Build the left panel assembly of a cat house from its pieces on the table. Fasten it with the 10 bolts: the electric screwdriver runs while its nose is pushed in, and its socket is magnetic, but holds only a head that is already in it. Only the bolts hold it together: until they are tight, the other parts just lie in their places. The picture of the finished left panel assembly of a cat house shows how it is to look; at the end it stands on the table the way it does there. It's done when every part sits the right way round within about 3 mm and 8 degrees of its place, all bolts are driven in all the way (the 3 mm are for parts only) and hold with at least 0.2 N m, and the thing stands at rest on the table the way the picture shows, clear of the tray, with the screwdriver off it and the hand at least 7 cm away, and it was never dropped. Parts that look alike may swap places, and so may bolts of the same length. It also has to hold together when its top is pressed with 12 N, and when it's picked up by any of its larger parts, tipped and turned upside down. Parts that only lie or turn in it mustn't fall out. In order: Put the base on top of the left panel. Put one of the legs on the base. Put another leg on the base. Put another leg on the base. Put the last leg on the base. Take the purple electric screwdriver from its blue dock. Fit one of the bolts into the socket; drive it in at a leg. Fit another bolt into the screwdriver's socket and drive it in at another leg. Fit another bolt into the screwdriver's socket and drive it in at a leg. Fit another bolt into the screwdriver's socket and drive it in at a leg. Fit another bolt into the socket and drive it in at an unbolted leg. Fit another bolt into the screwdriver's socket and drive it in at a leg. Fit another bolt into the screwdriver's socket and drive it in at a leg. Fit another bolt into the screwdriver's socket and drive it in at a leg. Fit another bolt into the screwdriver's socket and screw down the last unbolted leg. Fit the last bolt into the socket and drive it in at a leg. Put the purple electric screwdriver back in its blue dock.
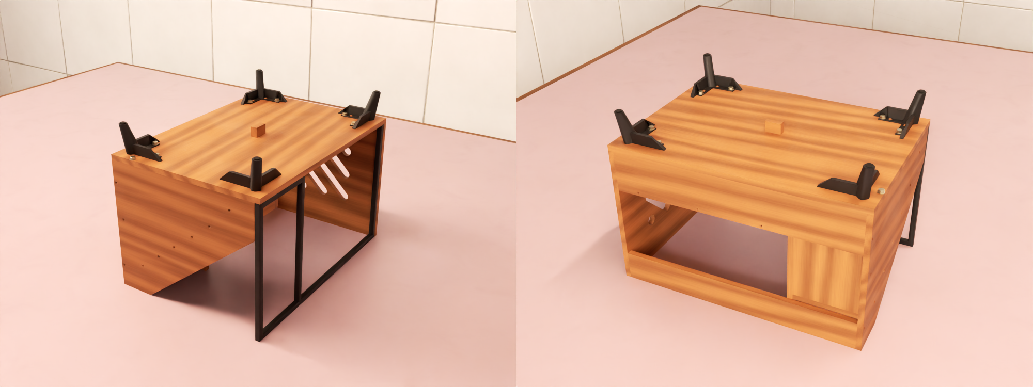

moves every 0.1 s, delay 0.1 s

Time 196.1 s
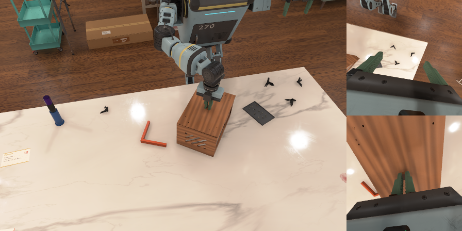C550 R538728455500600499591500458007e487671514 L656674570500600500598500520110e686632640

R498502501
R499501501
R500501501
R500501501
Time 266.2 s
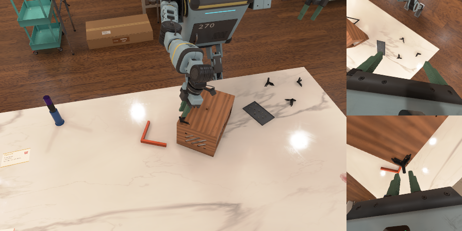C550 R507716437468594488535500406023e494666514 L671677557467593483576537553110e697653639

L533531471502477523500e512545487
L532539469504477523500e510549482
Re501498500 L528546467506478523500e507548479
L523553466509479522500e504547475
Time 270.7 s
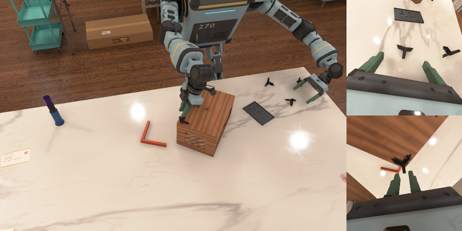C550 R507716437468594488535500406023e494666514 L676763508424559472466500594090e688710592

L500500500500500500460
L500500500500500500460
L500500500500500500461
hold
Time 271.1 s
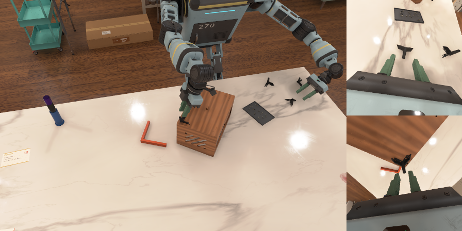C550 R507716437468594488535500406023e494666514 L676763508424559472466500594040e688710592

hold
hold
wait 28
L498501500
L496503499
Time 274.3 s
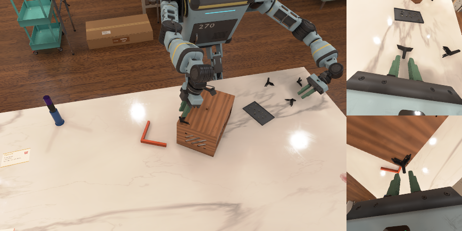C550 R507716437468594488535500406023e494666514 L676763508424559472466500594023e688710592

L493505497
L490507495
L488509495
L487509496
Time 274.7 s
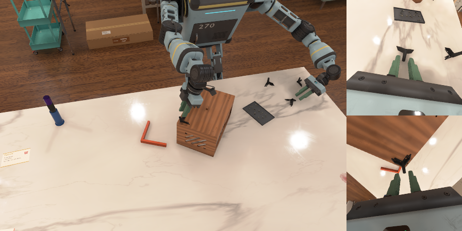C550 R507716437468594488535500406023e494666514 L672765506424559472466500594023e687712591

L489507497
L493506498
L496504498
L497503498
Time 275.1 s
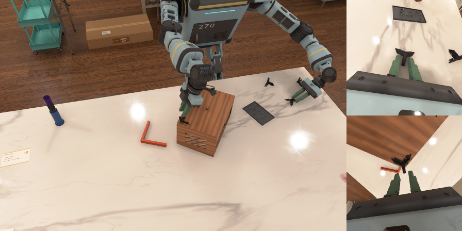C550 R507716437468594488535500406023e494666514 L668768505424559472466500594023e686714591

hold
hold
L501500500500500499492
hold
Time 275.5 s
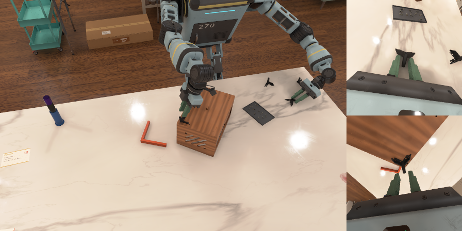C550 R507716437468594488535500406023e494666514 L668769505424559472466500594023e686714590

hold
L500500500500500500494
hold
L500500500500500500496
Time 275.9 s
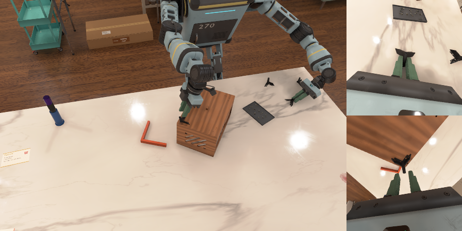C550 R507716437468594488535500406023e494666514 L668769505425560472466500594010e686714590

hold
hold
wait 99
L500498500
L500495500
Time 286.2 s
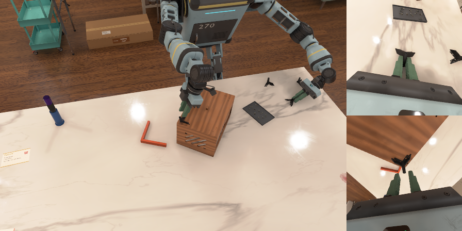C550 R507716437468594488535500406023e494666514 L668769505425560473466500594010e686714590

L500491500
L499488501
L495485499497503500500
L490483497493505499500
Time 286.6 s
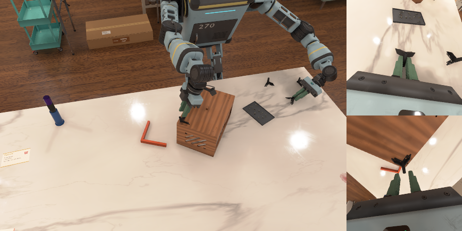C550 R507716437468594488535500406023e494666514 L667765505425560472466501594010e687713592

L482483494487509498500
L476484493481513498500e501499501
L470484491478515497500
L468483490475516496500
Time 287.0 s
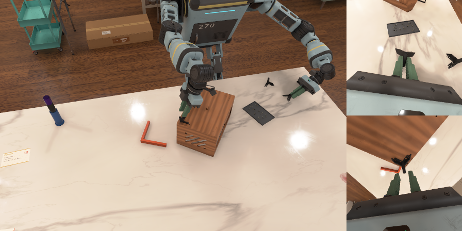C550 R507716437468594488535500406023e494666514 L659757502422556472482523596010e688712593

L465482490473517496500
L464482490473517496500
L464482490473516496500
L464482491473515496500
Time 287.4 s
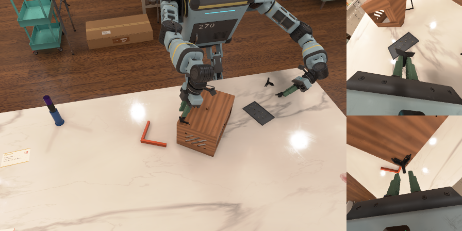C550 R507716437468594488535500406023e494666514 L644750498419550470507559580010e686714591

L465482490472515496500
L466483489472514496500
L465484489472513495500e490506489
L464484489472513495500
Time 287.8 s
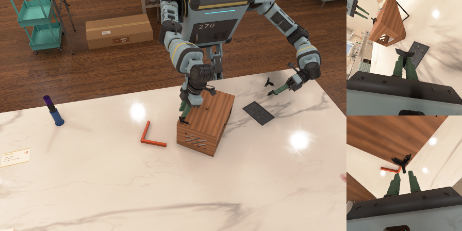C550 R507716437468594488535500406023e494666514 L627741493415542469528587541010e681719587

L465482490471513495500
L467481492471512495500
L467481491471511495500
L467482490471511495500
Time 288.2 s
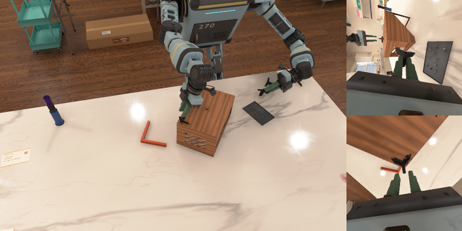C550 R507716437468594488535500406023e494666514 L614734489412536468538592501010e676721583

L467482490470510495500
L467481491470510495500
L467482491470509495500e484504486
L466482489470508495500
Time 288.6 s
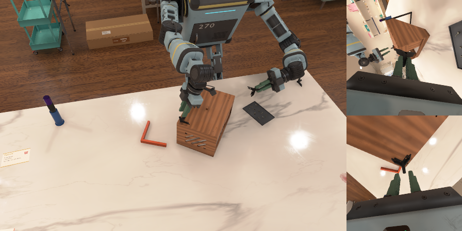C550 R507716437468594488535500406023e494666514 L599726485410529468541579455010e669725577

L466484489470508495500
L465484488470508495500
L465485489470507494500
L464486490469506494500
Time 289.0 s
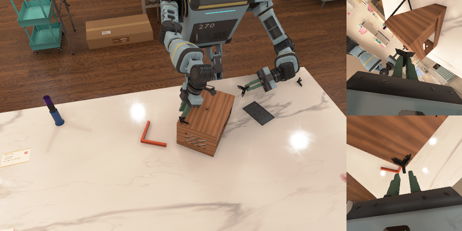C550 R507716437468594488535500406023e494666514 L582719479408521468538542418010e657727568

L467490490471505495500
L471494490475504496500
L479501493481503497500
L486507496487502498500
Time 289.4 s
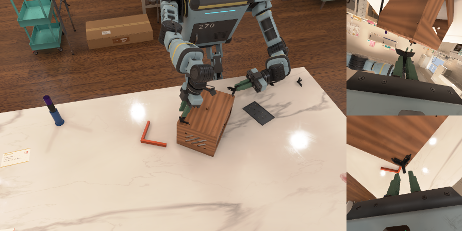C550 R507716437468594488535500406023e494666514 L571715475407515467534509406010e649728564

L493511499493501499500
L497513501
L500511501
L501506500
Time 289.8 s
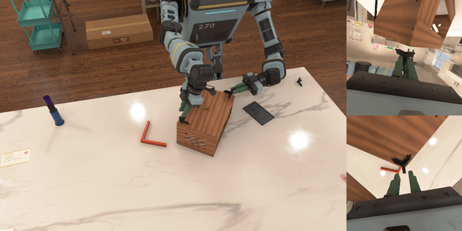C550 R507716437468594488535500406023e494666514 L568721475406513467533500406010e644731564

L501503499
hold
hold
hold
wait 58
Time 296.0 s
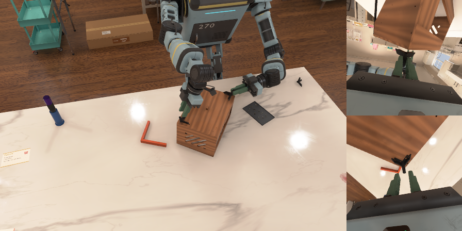C550 R507716437468594488535500406023e494666514 L568722475406513467533500406010e644731564

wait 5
L500501500
L501504500499500500500
L501506500
L501506500e502500501
L501505500
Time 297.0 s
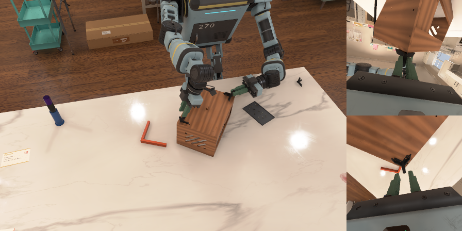C550 R507716437468594488535500406023e494666514 L568724475406513467533499406010e644731565

L501504500
L500504500
hold
L500502500
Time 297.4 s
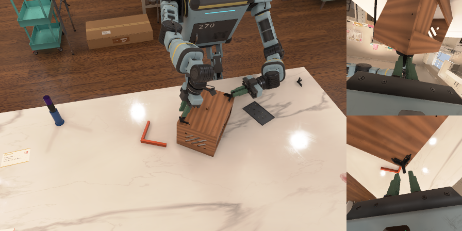C550 R507716437468594488535500406023e494666514 L569725475406513467533499406010e644732565

hold
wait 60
L500501500500500500514
hold
hold
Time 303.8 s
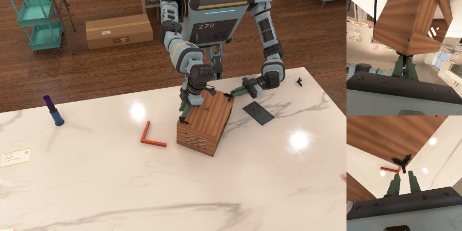C550 R507716437468594488535500406023e494666514 L569725475406513467533499406016e644732565

L500499500
hold
L502499500
L504500501
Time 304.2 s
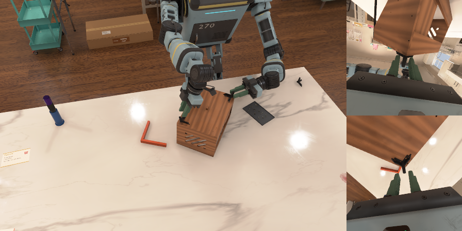C550 R507716437468594488535500406023e494666514 L569725475406513467533499406024e644732565

L508499502
L512499504
L516497505
L517497506
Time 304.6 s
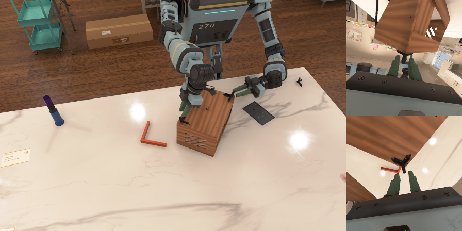C550 R507716437468594488535500406023e494666514 L573725476406513467533499406024e646732566

L515497506
L512499505
L508499503
hold
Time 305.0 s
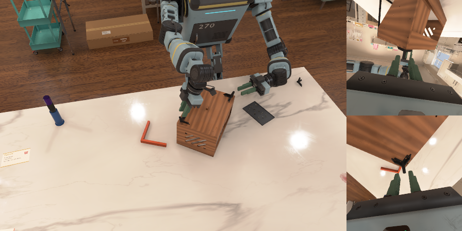C550 R507716437468594488535500406023e494666514 L579724478406513467533499406024e650733569

hold
hold
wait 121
L500501501500500499500
L503502504498500497500
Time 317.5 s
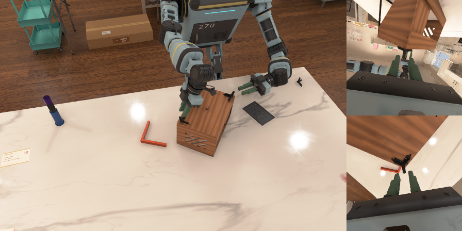C550 R507716437468594488535500406023e494666514 L579724478406513467533499406024e651733569

L507503508496501493500
L513506515493503487500
L519509521489505482500
L524513527486507477500
